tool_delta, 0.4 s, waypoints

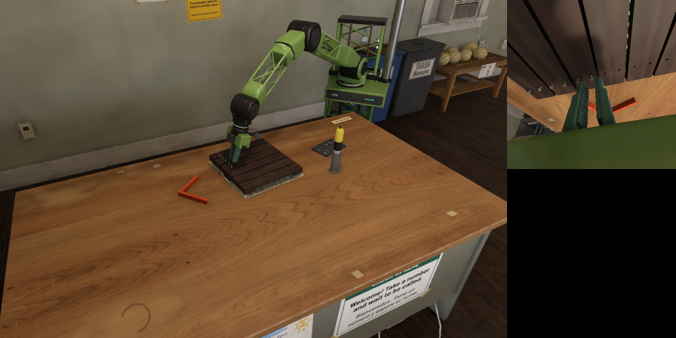R -93 806 1256, -23 96 -13, 55 1 -84, 13. Base. Camera 876, 0 56 83, 100 1 0

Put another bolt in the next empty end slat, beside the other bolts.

R509504407498510488507 B500500500
